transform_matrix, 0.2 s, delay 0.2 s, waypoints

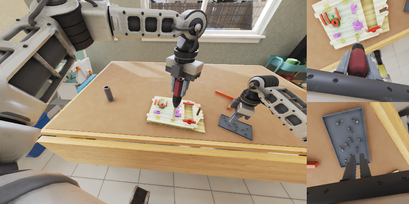R 553 -237 50, 0 0 -100, -98 22 0, 10. L 463 45 220, 0 -1 -100, -43 -90 1, 34. Base. Head 20 42. Camera 119 28 458, 70 25 -67, 34 -94 0
right matrix: -0.221 -0.975 0.000 0.553 -0.975 0.221 0.000 -0.237 0.000 0.000 -1.000 0.050; gripper: 0.010
left matrix: 0.905 -0.426 0.003 0.463 -0.426 -0.905 -0.011 0.045 0.007 0.009 -1.000 0.220; gripper: 0.034
base: 0.000 0.000 0.000
head: 0.342 0.732

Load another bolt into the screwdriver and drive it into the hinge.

right matrix: -0.209 -0.978 0.000 0.553 -0.978 0.209 0.005 -0.237 -0.005 0.001 -1.000 0.041
left gripper: 0.000
